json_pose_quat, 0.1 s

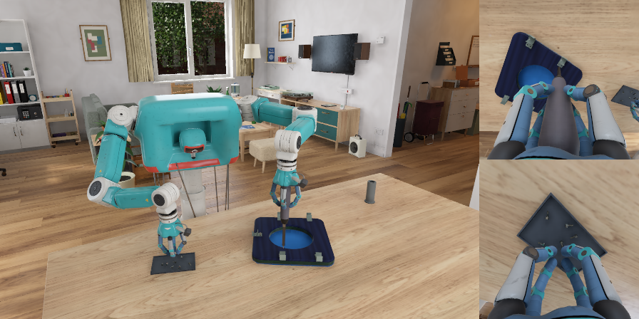R 447 -145 45, 0 4 -100, -18 -98 -4, 14, tips 0 -14 123, 13 0 123, 0 14 123, -14 0 123. L 560 219 221, -2 -1 -100, 82 -57 -1, 22, tips 0 17 122, 18 0 122, 0 -18 122, -17 0 122. Base. Camera 1447 -210 703, -91 28 -32, 30 95 -2
{"right": {"position": [0.447, -0.145, 0.045], "rotation": [0.018, -0.996, 0.091, 0.003], "gripper": 0.014, "thumb": [0.000, -0.014, 0.123], "index": [0.013, 0.000, 0.123], "middle": [0.000, 0.014, 0.123], "ring": [-0.014, 0.000, 0.123]}, "left": {"position": [0.560, 0.219, 0.221], "rotation": [0.002, -0.887, -0.463, 0.010], "gripper": 0.022, "thumb": [0.000, 0.017, 0.122], "index": [0.018, 0.000, 0.122], "middle": [0.000, -0.018, 0.122], "ring": [-0.017, 0.000, 0.122]}, "base": [0.000, 0.000, 0.000]}

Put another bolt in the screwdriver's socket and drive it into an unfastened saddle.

{"right": {"position": [0.445, -0.150, 0.045], "rotation": [0.000, -0.993, 0.121, 0.001], "thumb": [0.000, -0.013, 0.123], "ring": [-0.013, 0.000, 0.123]}, "left": {"position": [0.560, 0.218, 0.222], "rotation": [0.002, -0.886, -0.463, 0.010], "gripper": 0.007, "thumb": [-0.001, -0.013, 0.099], "index": [-0.023, -0.003, 0.083], "middle": [-0.002, 0.025, 0.079], "ring": [0.026, -0.003, 0.080]}}
